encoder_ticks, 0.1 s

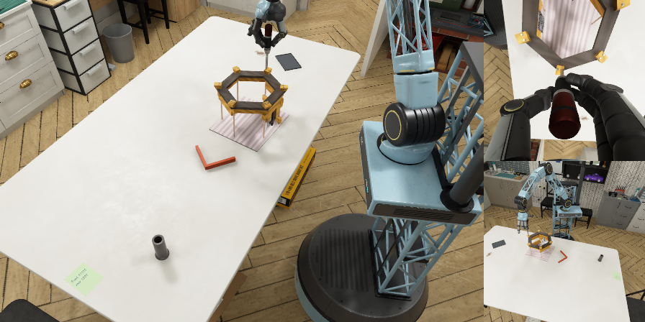R joints 72 32 35 92 -19 61 -16, 542 -510 337, 4 0 -100, 96 -28 4, 15, tips 0 -24 174, 30 11 175, 0 14 177, -30 95 176. Torso joints 505. Base. Camera 464 934 1154, 9 -67 -73, -99 -13 0
2863,2411,2443,3094,1834,2737,1866,15,0,-24,174,30,11,175,0,14,177,-30,95,176,505,0,0,2048

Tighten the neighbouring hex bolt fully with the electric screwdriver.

2862,2413,2442,3095,1833,2734,1867,1,0,-4,167,30,-2,170,0,-3,170,-30,95,176,505,0,0,2048
